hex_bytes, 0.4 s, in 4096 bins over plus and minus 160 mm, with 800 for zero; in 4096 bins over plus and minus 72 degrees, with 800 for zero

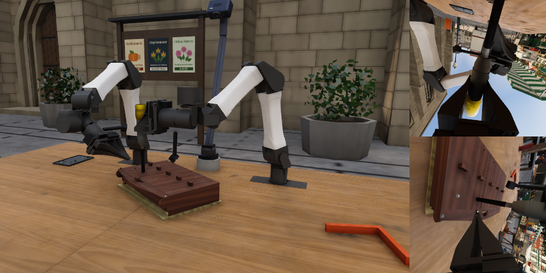R -256 254 942, 71 62 -34, 59 -78 -20, 2. L -204 156 927, -90 -1 44, -44 1 -90, 29. Camera 368, 0 19 98, 100 -1 0

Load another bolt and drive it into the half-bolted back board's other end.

800800800800800800FFF7D67F87FC8027F880DACF
